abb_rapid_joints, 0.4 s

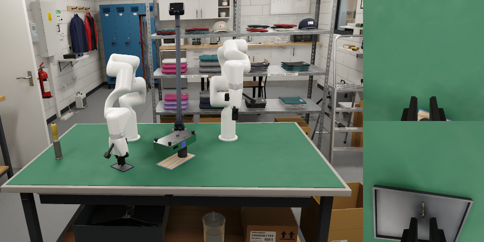R joints 36 17 -30 133 18 38 18, 485 -284 37, -8 4 -100, -45 -89 0, 14. L joints -1 -26 -1 135 -1 71 78, 402 344 270, 0 0 -100, 98 -18 0, 14. Camera 2058 201 797, -94 -8 -32, -8 100 -3
T_ROB_R: MoveAbsJ [35.6,16.9,-29.9,133.1,18.0,38.1,18.2], vmax, fine, tool0;
T_ROB_R: g_MoveTo 14.3;
T_ROB_L: MoveAbsJ [-1.4,-26.2,-0.7,135.1,-0.7,71.2,77.8], vmax, fine, tool0;
T_ROB_L: g_MoveTo 14.3;

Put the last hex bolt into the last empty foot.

T_ROB_R: MoveAbsJ [35.3,17.8,-29.4,133.0,18.9,37.4,17.7], vmax, fine, tool0;
